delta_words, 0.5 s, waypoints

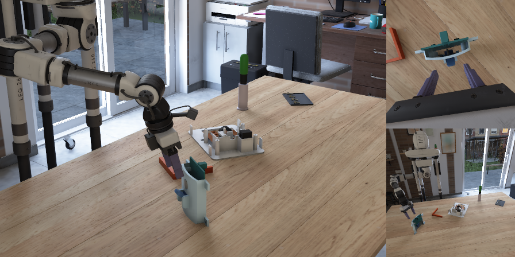R -49 631 1296, 25 96 10, 37 0 -93, 62. Base. Camera 779, 0 37 93, 100 0 0

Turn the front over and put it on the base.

R left 17 down 35 near 7 tipaway 9 tipright 23 B500500500
